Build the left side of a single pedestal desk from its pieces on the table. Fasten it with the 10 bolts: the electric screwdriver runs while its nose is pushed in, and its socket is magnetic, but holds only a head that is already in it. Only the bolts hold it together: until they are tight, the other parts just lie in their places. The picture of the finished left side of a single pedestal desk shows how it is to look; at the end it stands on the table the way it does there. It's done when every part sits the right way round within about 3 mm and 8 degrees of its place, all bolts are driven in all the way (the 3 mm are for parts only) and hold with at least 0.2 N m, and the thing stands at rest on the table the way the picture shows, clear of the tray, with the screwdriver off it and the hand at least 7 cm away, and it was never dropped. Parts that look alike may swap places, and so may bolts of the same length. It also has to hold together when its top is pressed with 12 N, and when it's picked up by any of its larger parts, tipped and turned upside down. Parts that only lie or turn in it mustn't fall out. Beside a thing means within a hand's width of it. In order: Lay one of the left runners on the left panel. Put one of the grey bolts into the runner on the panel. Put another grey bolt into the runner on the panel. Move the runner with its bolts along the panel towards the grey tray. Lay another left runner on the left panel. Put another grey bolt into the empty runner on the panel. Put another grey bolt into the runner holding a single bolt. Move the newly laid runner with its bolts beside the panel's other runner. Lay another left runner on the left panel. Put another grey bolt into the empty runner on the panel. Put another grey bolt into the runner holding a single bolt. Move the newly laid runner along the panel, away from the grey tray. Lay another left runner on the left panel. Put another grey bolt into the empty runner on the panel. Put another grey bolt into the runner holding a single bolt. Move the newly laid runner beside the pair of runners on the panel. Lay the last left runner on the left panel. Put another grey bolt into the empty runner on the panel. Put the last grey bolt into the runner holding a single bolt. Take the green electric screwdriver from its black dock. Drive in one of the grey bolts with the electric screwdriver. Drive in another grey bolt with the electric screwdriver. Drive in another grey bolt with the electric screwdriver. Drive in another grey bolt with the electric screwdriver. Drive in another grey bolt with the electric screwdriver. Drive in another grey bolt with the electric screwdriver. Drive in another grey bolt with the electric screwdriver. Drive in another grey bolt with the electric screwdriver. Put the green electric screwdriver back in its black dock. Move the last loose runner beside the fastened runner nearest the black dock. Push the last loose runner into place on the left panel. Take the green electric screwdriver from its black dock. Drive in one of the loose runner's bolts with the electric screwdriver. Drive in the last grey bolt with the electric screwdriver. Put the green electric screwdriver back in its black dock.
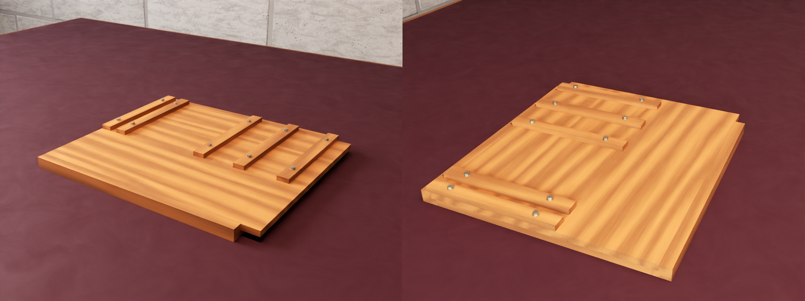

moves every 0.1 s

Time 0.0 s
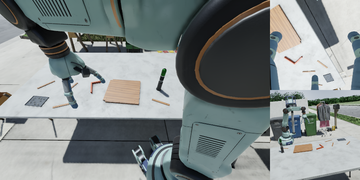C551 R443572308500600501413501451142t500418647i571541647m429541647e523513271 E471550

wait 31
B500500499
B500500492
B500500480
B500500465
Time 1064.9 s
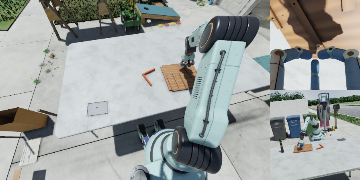C562 R609651392533594514423518562013t500485632i513507633m488507632e565544315 E486562

R496500498500499500500
R491500495499497500500
R483500491498495500500
R473501486497493500500
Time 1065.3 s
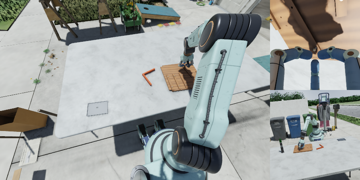C562 R605651390532594514421519558013t500485632i513507633m488507632e563542314 E486562

R463501481496490500500
R456500477495488501500
R453500476494487501500
R454501476494487501500
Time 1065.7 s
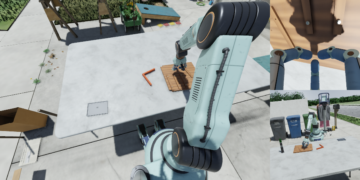C562 R587651380529595513412522542013t500485632i513507633m488507632e555534309 E486562

R453501475495486501500
R452501475495486502500
R453501476494487502500
R453501476494487501500
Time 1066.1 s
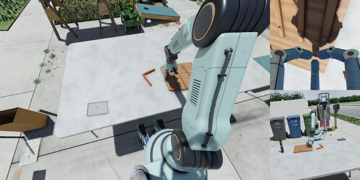C562 R566652369525596512405523521013t500485632i513507633m488507632e546528303 E486562

R453501476495487501500
R453501476495487502500
R452502475495486502500
R452501475496486502500
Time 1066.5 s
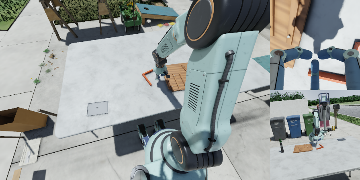C562 R545652359522597510403522499013t500485632i513507633m488507632e538524298 E486562

R452501474496487502500
R454501475495487502500
R453501476495486502500
R452501476496486502500
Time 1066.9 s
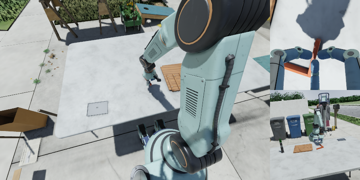C562 R524652347518598508405520478013t500485632i513507633m488507632e531522293 E486562

R452501476496487503500
R452502476496486503500
R453502477497486502500
R453502476497486502500
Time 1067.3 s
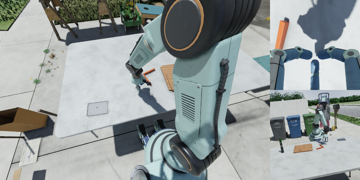C562 R503653337515599507411516457013t500485632i513507633m488507632e524522290 E486562

R453501475496487503500
R453501475496487503500
R452501476497486503500
R453502477497486503500
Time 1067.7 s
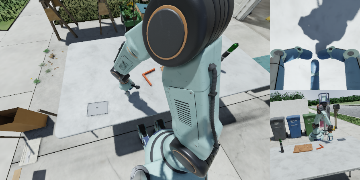C562 R482653326510599505422511439013t500485632i513507633m488507632e516523287 E486562

R453502477497486503500
R452502476497486502500
R452501476498486503500
R452501476498486503500
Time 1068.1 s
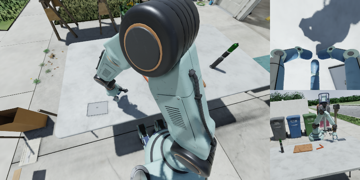C562 R461654315507600503436507423013t500485632i513507633m488507632e506526284 E486562

R452501476498486503500
R453502476498487503500
R454502476498487503500
R455502477498487503500
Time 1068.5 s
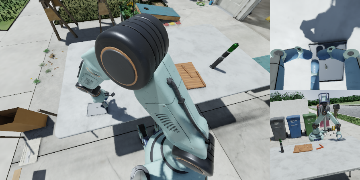C562 R440655304503600502454503411013t500485632i513507633m488507632e496532280 E486562

R460502479498488503500
R470503484499490503500
R480503490499493502500
R489503495
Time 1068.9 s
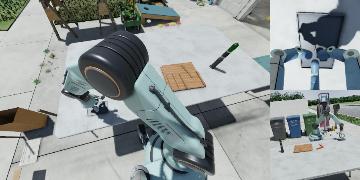C562 R426656297500600500468500405013t500485632i513507633m488507632e488536278 E486562

R495502498500499501500
hold
hold
hold
hold
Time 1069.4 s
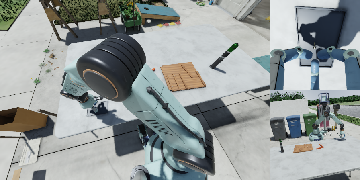C562 R424657296499600500469500405013t500485632i513507633m488507632e488537277 E486562

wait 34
R501501500
R502505501500501500500
R503510501500502500500
R503514501500502500500
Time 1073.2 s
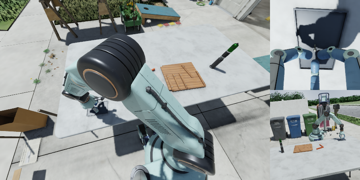C562 R425659297499600500467500406013t500485632i513507633m488507632e487538278 E486562

R502513501
R501510501
R501507500
hold
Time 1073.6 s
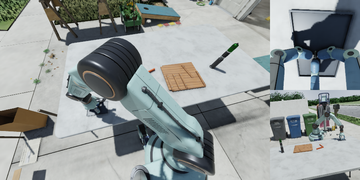C562 R426664297499600500466500406013t500485632i513507632m488507632e486540279 E486562

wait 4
Rt500500501
hold
Rt500505501i496498501m504498501
Rt500505500m504498500
Rt500505500i496498500m504497500
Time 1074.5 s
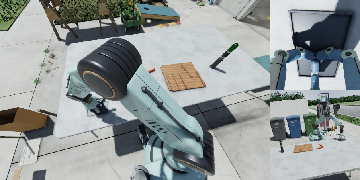C562 R426663297499600500466500406005t500490633i509505633m491505633e486540279 E486562

Rt500505500i495497500m505497500
Rt500505500
Rt500500499i499499499m501499499
Rt500502497i496498496m504498496
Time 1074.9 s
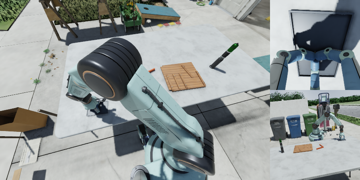C562 R426663297499600500466500406001t500492633i508504633m492504633e486540279 E486562

R500503500t500504496i494497494m507496494
Rm507496494
Rt500502499i496498497m505497497
hold
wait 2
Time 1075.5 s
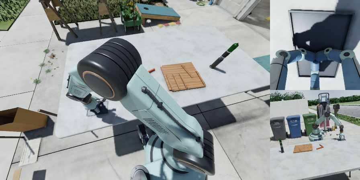C562 R426664297499600500466500406000t500492632i507504632m493504632e486540279 E486562

hold
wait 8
R500500500
R500497501
R500492502500502500500i497498498m504498497
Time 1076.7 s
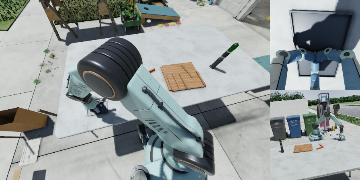C562 R426663297499600500466500406000t500492632i507504632m493504632e486540279 E486562

R500485505500504500500
R500484509500510500500
R499486512500519500500
R498492514500527499500
